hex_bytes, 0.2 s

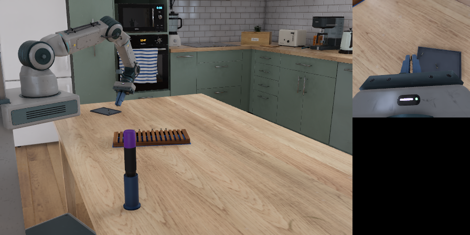R -307 455 1928, -28 75 -59, -90 0 43, 6. Base. Camera 513, 0 27 96, 100 0 0

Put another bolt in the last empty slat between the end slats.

8E663E8066586EAA0FFFF800800800
